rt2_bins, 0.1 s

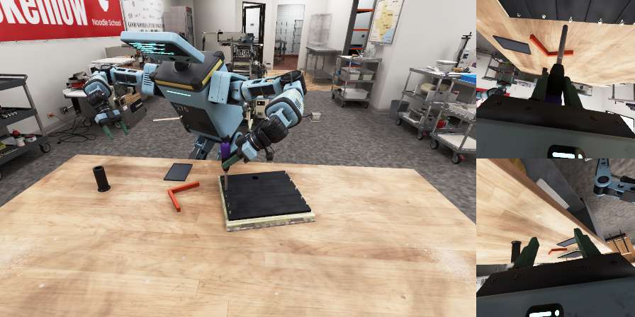R 438 -180 114, 0 62 -79, -100 0 0, 70. L 448 505 176, 39 -67 -64, 86 50 0, 29. Base. Camera 1051 961 594, -73 -49 -47, -56 83 1

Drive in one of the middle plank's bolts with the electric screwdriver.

0 128 128 128 128 128 128 93 129 129 127 128 128 128 255 128 128 128
